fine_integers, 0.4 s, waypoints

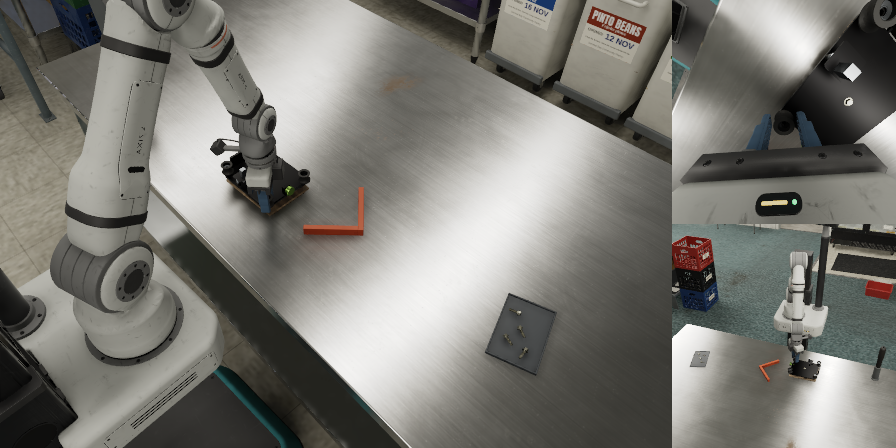R 443 106 45, 0 0 -100, 76 65 0, 36. Base. Camera -43 -594 923, 47 46 -75, 70 -72 -1
44341,10593,4527,13044,28550,-61,3587,0,0,0

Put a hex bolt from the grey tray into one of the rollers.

44427,10525,6145,13041,28550,-59,3587,26,-4,4
